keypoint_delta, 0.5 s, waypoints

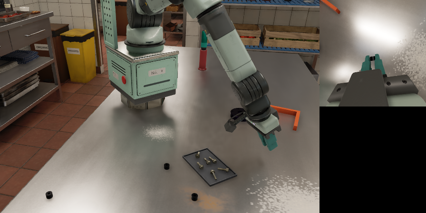R 330 493 711, 44 89 15, 33 0 -94, 15. Camera 1318, 0 46 89, 100 0 0

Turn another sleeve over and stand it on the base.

R566476655373525438367525467
